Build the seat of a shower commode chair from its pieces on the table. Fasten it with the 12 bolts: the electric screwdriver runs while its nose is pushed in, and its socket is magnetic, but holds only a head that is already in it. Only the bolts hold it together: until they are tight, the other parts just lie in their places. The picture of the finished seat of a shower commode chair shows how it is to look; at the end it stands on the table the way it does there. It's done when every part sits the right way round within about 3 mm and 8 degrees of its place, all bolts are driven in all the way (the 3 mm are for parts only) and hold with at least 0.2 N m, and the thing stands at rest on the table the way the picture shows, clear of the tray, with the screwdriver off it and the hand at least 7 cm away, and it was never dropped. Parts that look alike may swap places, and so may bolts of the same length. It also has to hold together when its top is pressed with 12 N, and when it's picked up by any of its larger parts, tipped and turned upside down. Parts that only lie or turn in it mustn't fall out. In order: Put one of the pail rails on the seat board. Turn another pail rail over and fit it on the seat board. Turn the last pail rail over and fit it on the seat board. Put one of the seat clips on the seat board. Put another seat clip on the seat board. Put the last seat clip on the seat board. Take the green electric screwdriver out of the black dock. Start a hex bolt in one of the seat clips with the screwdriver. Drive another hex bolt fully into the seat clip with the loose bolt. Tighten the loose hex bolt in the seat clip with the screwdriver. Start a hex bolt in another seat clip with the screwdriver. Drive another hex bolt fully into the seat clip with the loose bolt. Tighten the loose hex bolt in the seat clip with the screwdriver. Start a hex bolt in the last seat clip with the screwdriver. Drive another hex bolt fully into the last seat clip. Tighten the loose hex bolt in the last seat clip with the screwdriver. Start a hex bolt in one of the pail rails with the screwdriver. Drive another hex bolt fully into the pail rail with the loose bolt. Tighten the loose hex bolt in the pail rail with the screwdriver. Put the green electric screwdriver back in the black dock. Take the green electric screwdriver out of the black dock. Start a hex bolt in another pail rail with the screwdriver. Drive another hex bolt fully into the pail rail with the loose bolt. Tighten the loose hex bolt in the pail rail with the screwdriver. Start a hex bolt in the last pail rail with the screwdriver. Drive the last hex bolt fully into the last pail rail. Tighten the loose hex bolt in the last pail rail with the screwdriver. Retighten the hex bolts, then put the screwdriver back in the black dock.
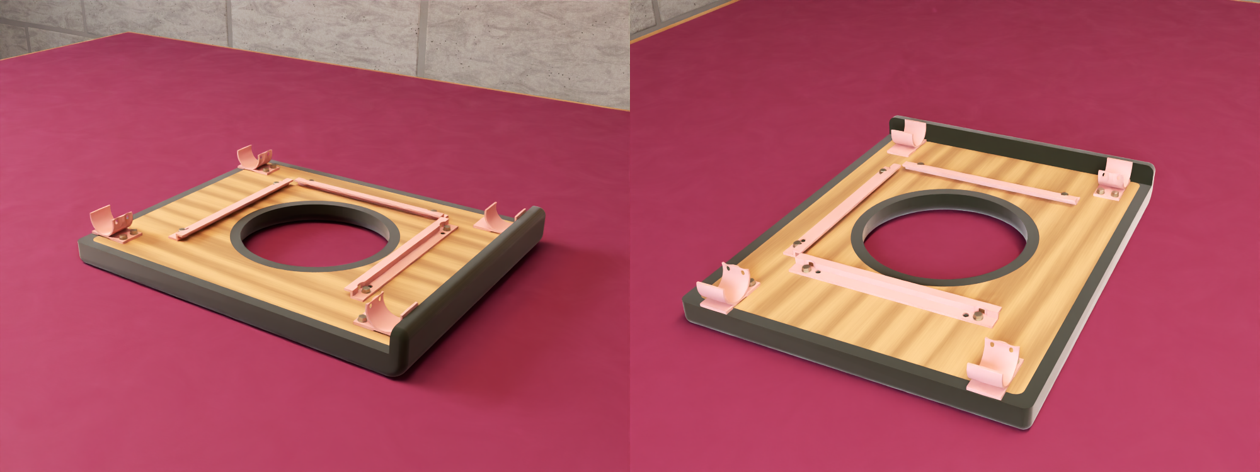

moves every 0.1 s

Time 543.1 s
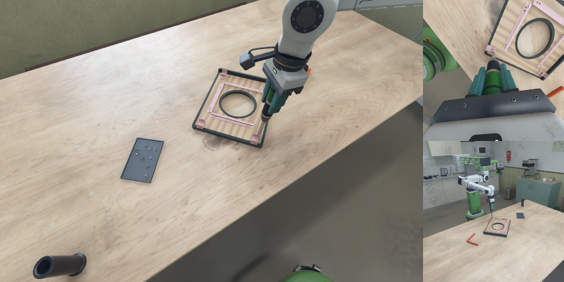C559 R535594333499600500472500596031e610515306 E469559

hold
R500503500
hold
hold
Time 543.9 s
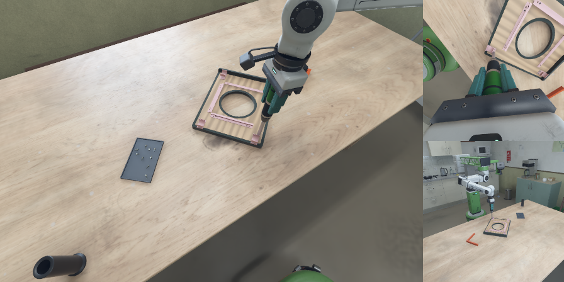C559 R535594334499600499472500596031e610515306 E469559

hold
hold
hold
hold
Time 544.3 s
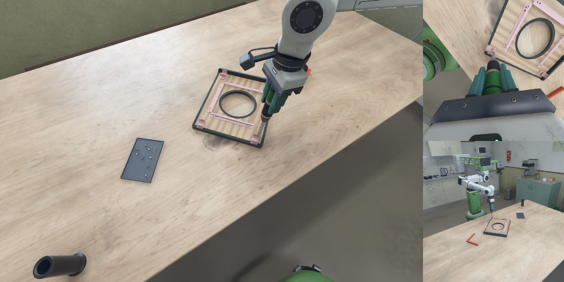C559 R535594334499600499472500596031e610515306 E469559

hold
hold
R500501500
R500500500
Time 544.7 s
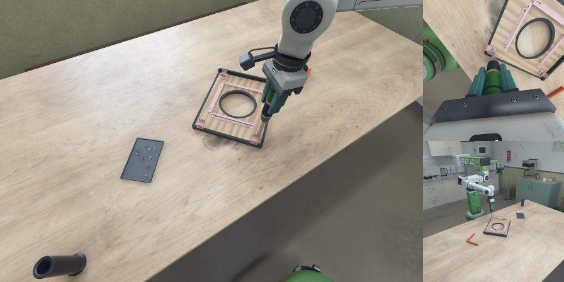C559 R535594334499600499472501596031e610515306 E469559

R500498500
R500498500
R500498500
hold
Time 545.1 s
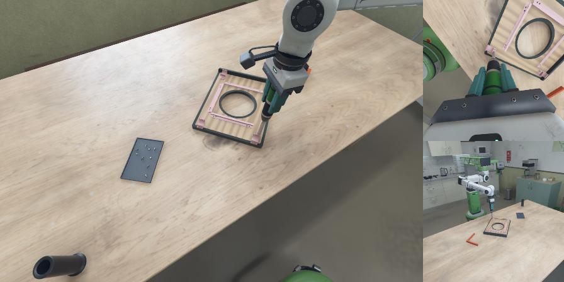C559 R535594334499600499472501596031e610514306 E469559

hold
hold
hold
hold
hold
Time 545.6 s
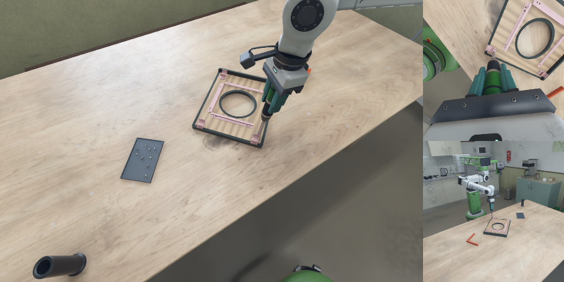C559 R535594334499600499472501596031e610514306 E469559

hold
hold
hold
hold
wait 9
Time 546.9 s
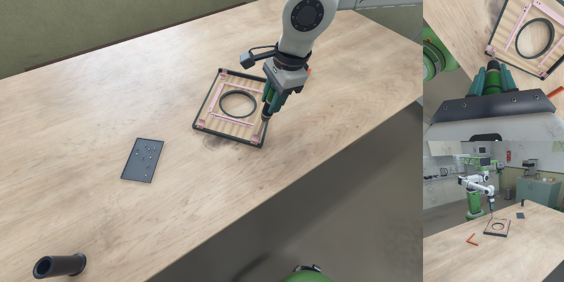C559 R535594334499600499472501596031e610514306 E469559

R499499501499500500500
R498499503497500499500
R495500509493500497500
R492501516488500494500
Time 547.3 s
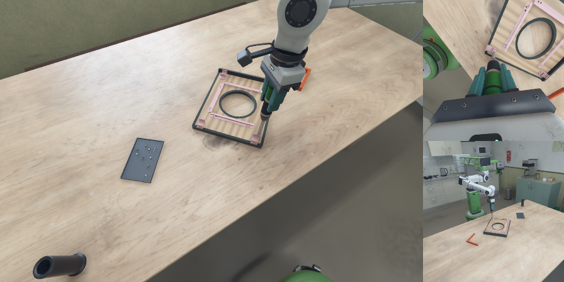C559 R534594336502600494472506596031e607515308 E469559

R489503522483500492500
R488505525480500491500
R488507524481500491500
R489508522483500491500
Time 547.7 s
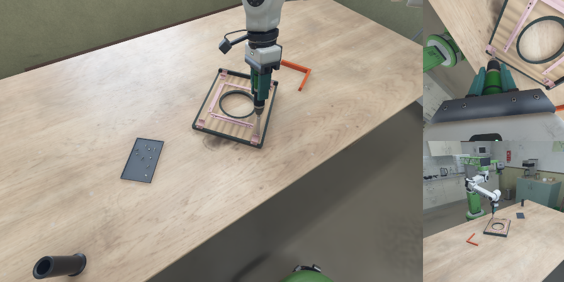C559 R529596345514593466475537590031e587521320 E469559

R493505516488500494500
R496502510493500496500
R499494504497500498500
R500488501
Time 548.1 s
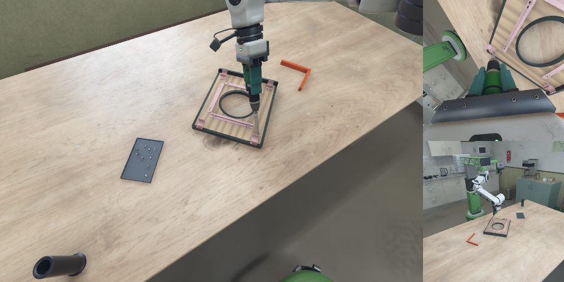C559 R526597350520587454478549584031e575525324 E469559

R501485501
R500488500499500500500
R498487499499499500500
R496483497500497501500
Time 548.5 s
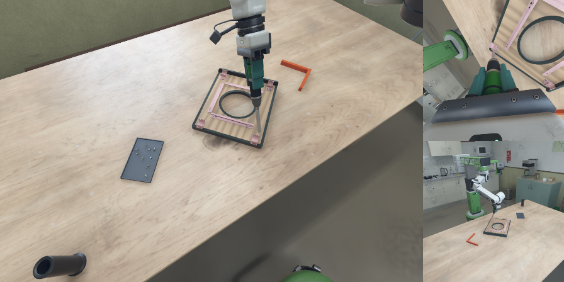C559 R526592350520586454477550584031e575522324 E469559

R487482492500493504500
R477486487500487508500
R465490481501480512500
R456493476501474515500
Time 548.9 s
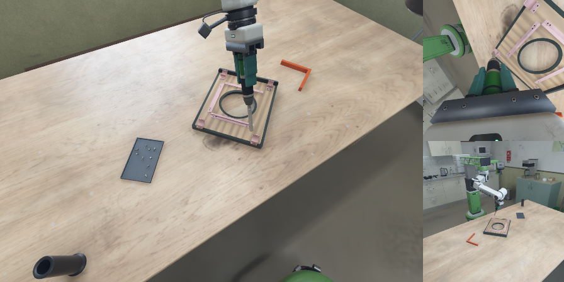C559 R517586345519589459457545578031e574519324 E469559

R451494473501471516500
R450495474502470515500
R450494473503470514500
R450494472503470513500
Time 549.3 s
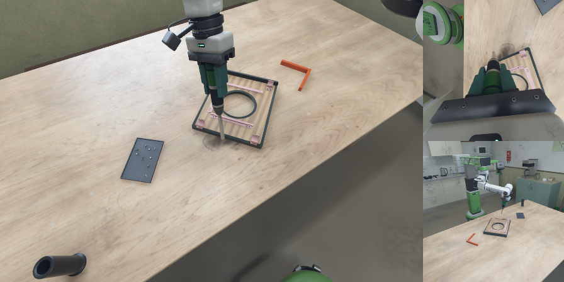C559 R496584334514594469419529551031e566520326 E469559

R451494472503469513500
R452495472503469512500
R452497472504469511500
R452499473505468510500
